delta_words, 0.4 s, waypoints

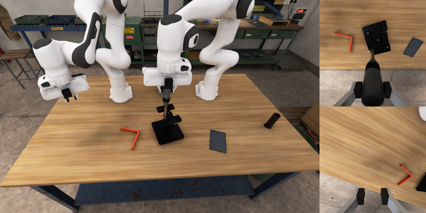R -449 491 567, -1 100 0, 88 1 48, 28. L 37 394 521, 0 100 0, 100 0 6, 36. Camera 770, 1 69 72, 100 -1 0

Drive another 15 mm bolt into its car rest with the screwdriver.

R right 0 tipaway 0 L down 1 close 36
